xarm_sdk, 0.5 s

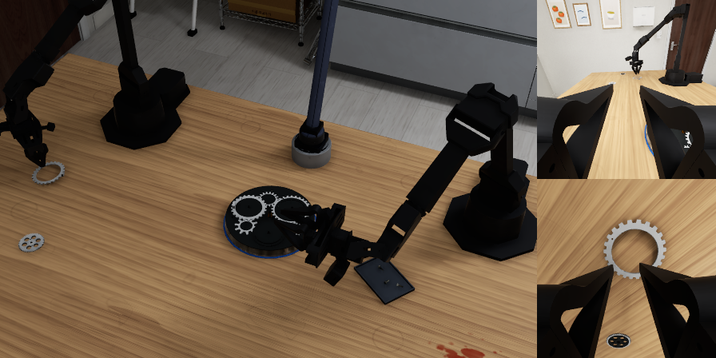R 330 -590 45, -2 3 -100, 64 77 1, 30. L 415 104 204, 0 -100 1, -100 0 -10, 30. Camera 1323 502 1231, -66 -31 -68, -41 91 -1
right.set_servo_cartesian([329.5, -590.0, 44.9, 179.4, -2.0, 140.2])
right.set_gripper_position(381)
left.set_servo_cartesian([414.6, 103.5, 203.6, -84.3, -84.4, 174.4])
left.set_gripper_position(389)

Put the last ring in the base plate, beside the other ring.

right.set_servo_cartesian([299.6, -595.7, 17.0, 179.2, -7.3, 124.6])
left.set_servo_cartesian([414.7, 103.5, 203.4, -84.6, -84.4, 174.6])
